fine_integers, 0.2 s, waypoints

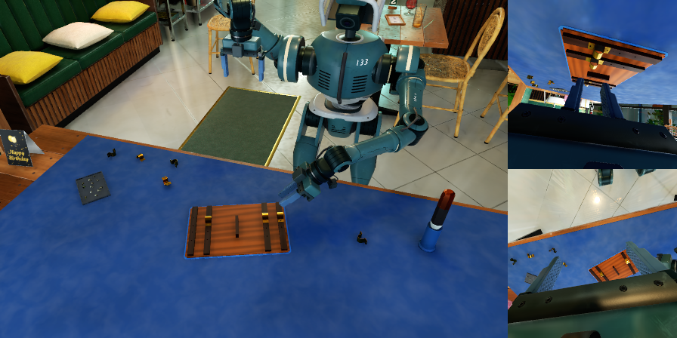R 382 -292 1117, 0 0 -100, 0 100 0, 110. L 639 -85 855, 25 -67 -69, 94 35 0, 30. Base. Camera 1434 112 1663, -72 -26 -64, -32 95 -3
38247,-29215,111678,32,31396,37,11000,63898,-8468,85540,13745,19894,-5839,2992,0,0,0

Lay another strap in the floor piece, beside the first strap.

38257,-29216,111673,31,31397,35,11000,63986,-8423,85623,13743,19911,-5846,2992,1033,229,-1
